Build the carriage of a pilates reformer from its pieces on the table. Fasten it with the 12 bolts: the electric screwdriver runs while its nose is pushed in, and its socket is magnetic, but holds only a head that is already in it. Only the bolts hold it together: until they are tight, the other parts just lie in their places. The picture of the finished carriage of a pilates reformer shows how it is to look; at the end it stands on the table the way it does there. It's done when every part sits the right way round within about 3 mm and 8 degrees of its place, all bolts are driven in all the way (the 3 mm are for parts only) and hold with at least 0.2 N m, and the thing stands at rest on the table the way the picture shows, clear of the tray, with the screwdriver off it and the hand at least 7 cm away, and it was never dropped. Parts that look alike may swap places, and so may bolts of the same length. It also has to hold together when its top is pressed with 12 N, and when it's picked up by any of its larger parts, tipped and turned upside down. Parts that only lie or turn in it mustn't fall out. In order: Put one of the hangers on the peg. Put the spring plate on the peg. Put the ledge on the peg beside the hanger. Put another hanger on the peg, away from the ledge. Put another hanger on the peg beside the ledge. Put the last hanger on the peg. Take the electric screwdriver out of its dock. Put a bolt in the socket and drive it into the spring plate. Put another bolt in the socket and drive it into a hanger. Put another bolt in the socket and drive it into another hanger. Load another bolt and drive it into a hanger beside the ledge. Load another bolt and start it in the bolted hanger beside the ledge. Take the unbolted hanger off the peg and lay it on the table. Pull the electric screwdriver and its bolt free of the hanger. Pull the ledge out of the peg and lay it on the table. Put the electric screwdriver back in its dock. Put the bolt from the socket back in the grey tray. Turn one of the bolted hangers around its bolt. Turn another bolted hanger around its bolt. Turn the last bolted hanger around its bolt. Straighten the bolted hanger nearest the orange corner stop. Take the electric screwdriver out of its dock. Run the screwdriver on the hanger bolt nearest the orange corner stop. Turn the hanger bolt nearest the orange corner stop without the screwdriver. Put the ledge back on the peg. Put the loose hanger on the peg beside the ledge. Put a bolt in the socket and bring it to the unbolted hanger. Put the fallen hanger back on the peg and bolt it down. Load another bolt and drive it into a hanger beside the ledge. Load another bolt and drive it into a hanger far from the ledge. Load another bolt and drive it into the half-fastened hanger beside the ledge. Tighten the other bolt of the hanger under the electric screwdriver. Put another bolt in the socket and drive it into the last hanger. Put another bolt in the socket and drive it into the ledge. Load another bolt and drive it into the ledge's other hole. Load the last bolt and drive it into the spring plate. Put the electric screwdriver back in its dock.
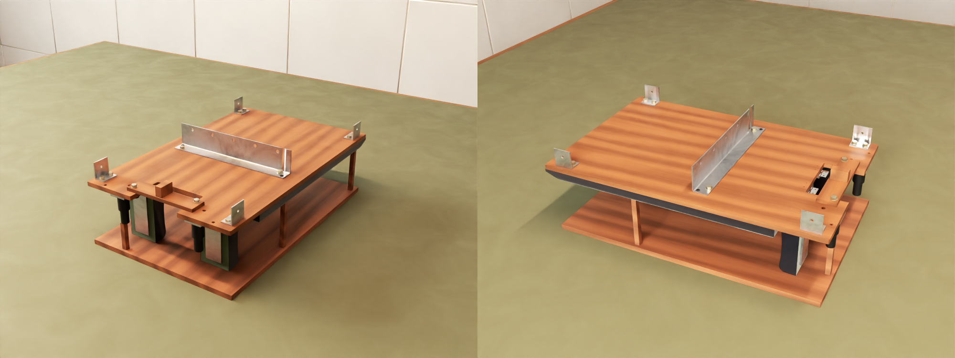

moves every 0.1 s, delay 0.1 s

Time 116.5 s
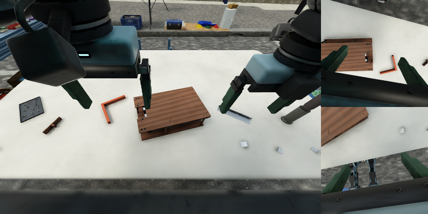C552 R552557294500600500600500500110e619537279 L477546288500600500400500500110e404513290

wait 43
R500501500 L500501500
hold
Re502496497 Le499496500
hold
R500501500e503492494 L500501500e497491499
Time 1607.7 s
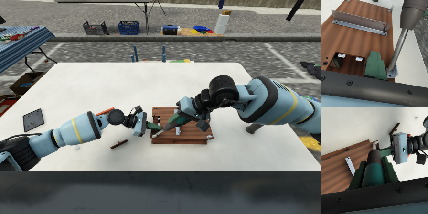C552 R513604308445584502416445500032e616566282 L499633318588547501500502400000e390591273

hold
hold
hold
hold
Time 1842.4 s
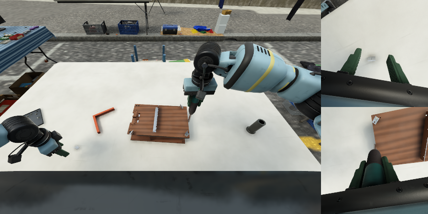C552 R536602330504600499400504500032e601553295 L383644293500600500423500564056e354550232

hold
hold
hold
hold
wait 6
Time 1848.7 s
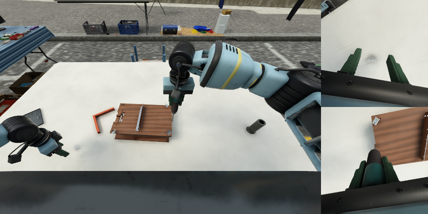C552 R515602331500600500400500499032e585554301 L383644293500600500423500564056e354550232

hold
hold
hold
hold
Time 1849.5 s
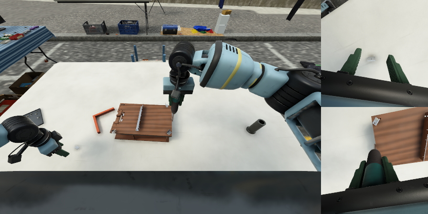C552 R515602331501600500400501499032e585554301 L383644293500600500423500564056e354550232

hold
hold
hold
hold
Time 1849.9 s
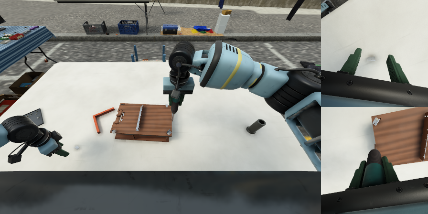C552 R515602331501600500400501499032e585554301 L383644293500600500423500564056e354550232

hold
hold
hold
hold
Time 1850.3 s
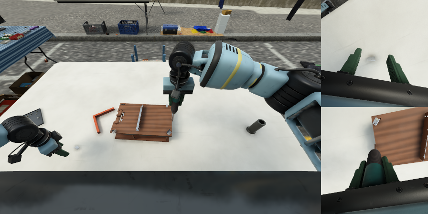C552 R515602331501600500400501499032e585554301 L383644293500600500423500564056e354550232

hold
hold
hold
hold
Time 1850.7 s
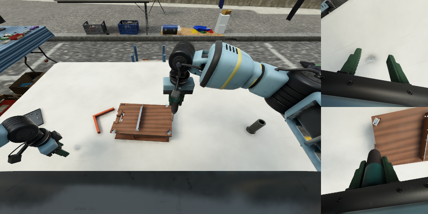C552 R515602331501600500400501499032e585554301 L383644293500600500423500564056e354550232

hold
hold
hold
hold
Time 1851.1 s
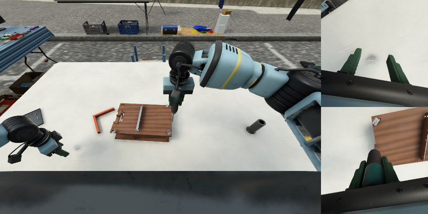C552 R515602331501600500400501499032e585554301 L383644293500600500423500564056e354550232

hold
hold
hold
hold
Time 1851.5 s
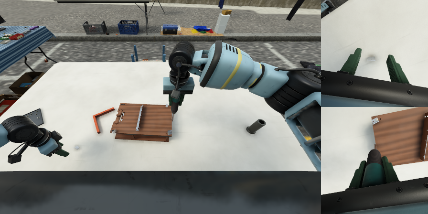C552 R515602331501600500400501499032e585554301 L383644293500600500423500564056e354550232

hold
hold
hold
hold
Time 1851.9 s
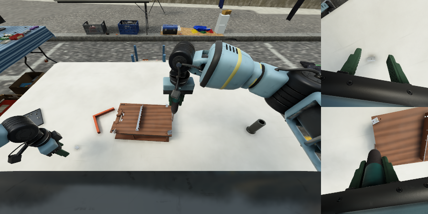C552 R515602331501600500400501499032e585554301 L383644293500600500423500564056e354550232

hold
hold
hold
hold
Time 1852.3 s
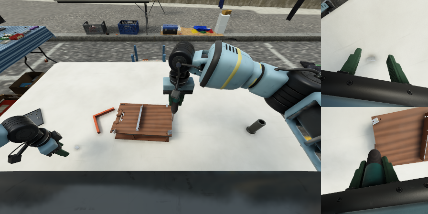C552 R515602331501600500400501499032e585554301 L383644293500600500423500564056e354550232

hold
hold
hold
hold
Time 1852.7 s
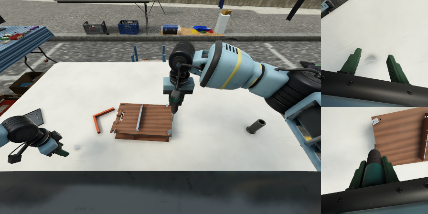C552 R515602331501600500400501499032e585554301 L383644293500600500423500564056e354550232

hold
hold
hold
hold
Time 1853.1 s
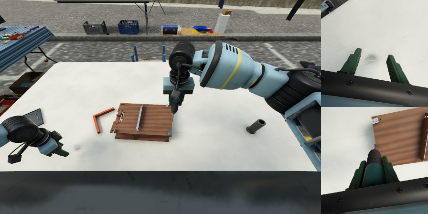C552 R515602331500600500400500499032e585554301 L383644293500600500423500564056e354550232

hold
hold
hold
hold
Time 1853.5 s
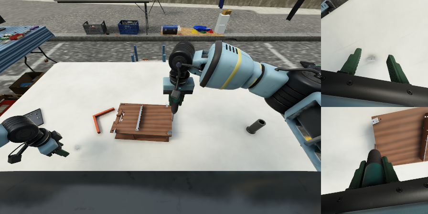C552 R515602331501600500400501499032e585554301 L383644293500600500423500564056e354550232

hold
hold
hold
hold
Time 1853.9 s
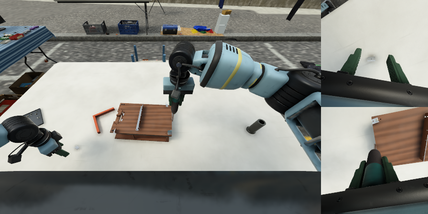C552 R515602331500600500400500499032e585554301 L383644293500600500423500564056e354550232

hold
hold
hold
hold
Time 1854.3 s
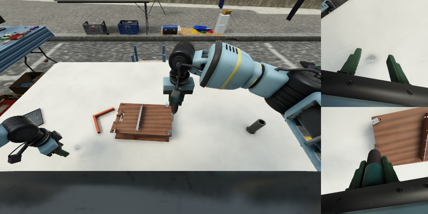C552 R515602331501600500400501499032e585554301 L383644293500600500423500564056e354550232

hold
hold
hold
hold
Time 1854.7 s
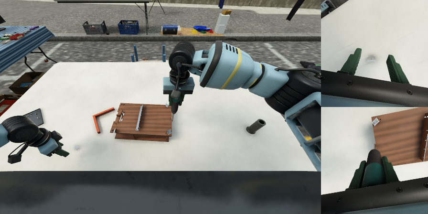C552 R515602331500600500400500499032e586554301 L383644293500600500423500564056e354550232

hold
hold
hold
hold
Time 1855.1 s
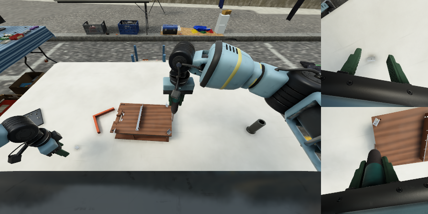C552 R515602331500600500400500499032e586554301 L383644293500600500423500564056e354550232

hold
hold
hold
hold
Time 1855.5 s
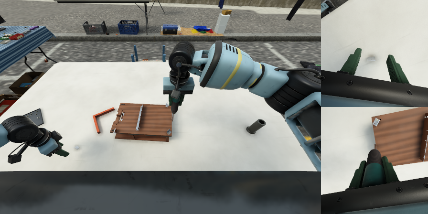C552 R515602331501600500400501499032e585554301 L383644293500600500423500564056e354550232

hold
hold
hold
hold
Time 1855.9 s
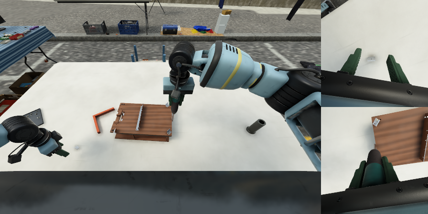C552 R515602331500600500400500499032e586554301 L383644293500600500423500564056e354550232

hold
hold
hold
hold
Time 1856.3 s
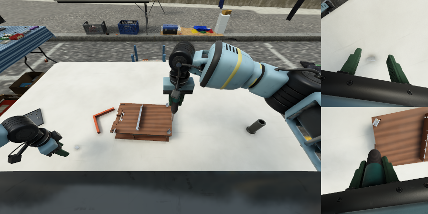C552 R515602331500600500400500499032e586554301 L383644293500600500423500564056e354550232

hold
hold
hold
hold
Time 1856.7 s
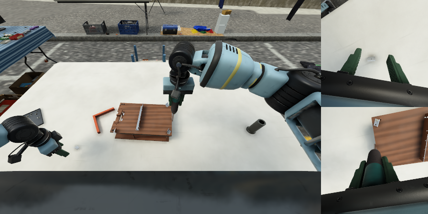C552 R515602331500600500400500499032e586554301 L383644293500600500423500564056e354550232

hold
hold
hold
hold
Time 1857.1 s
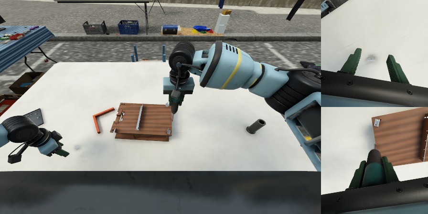C552 R515602331500600500400500499032e586554301 L383644293500600500423500564056e354550232

hold
hold
hold
hold
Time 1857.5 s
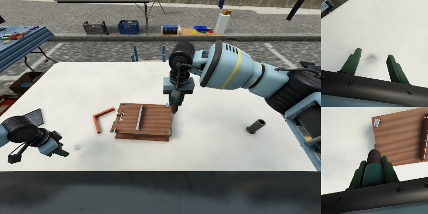C552 R515602331501600500400501499032e585554301 L383644293500600500423500564056e354550232

hold
hold
hold
hold
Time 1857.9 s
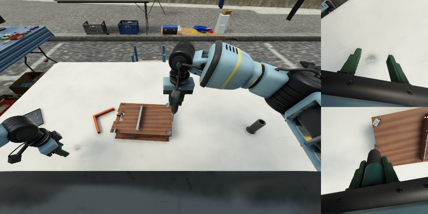C552 R515602331501600500400501499032e585554301 L383644293500600500423500564056e354550232

hold
hold
hold
hold
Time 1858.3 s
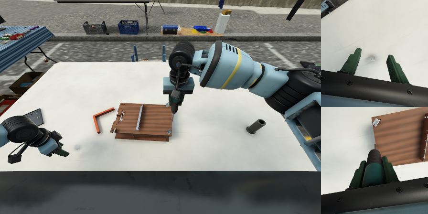C552 R515602331501600500400501499032e585554301 L383644293500600500423500564056e354550232

hold
R501499500 L501500501500498500478
R503499500 L504499505500495500500
R505496500 L509499509500489500500
